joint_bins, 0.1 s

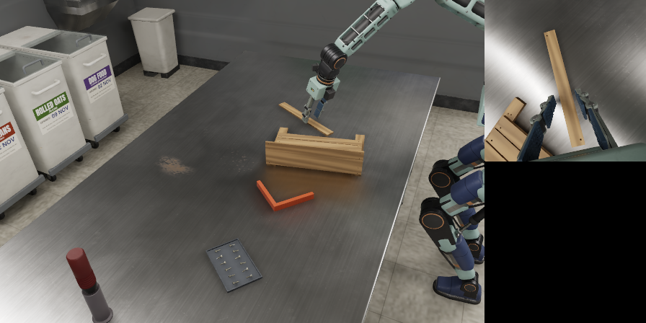R joints -11 55 23 80 -51 46 88, 647 199 37, 30 -17 -94, -49 -87 0, 48. Torso joints 305. Base. Camera 189 1528 859, 41 -69 -59, -88 -47 -6

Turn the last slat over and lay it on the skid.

128 129 127 128 128 127 128 88 128 128 128 128
